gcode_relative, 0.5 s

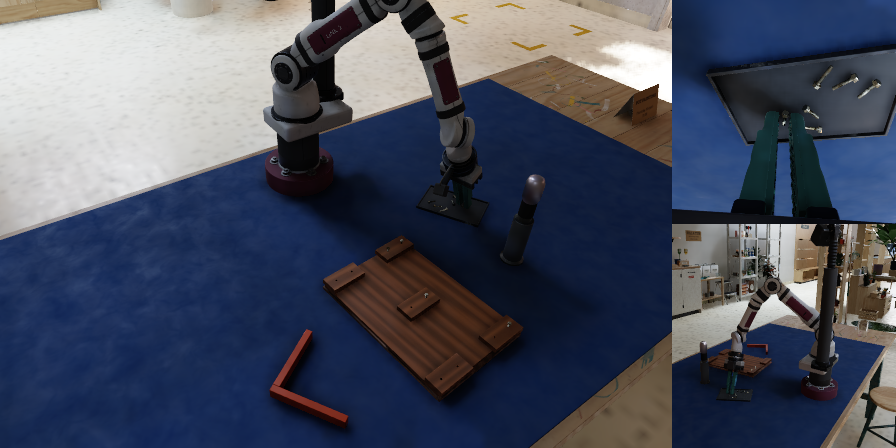R 320 254 21, -9 38 -92, -97 -23 0, 9. Camera 923 -510 741, -63 42 -65, 55 83 1

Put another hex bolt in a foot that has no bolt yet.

G91 G1 X0.2 Y-0.3 Z-3.5 A0.0 B0.0 C0.0 S0.0
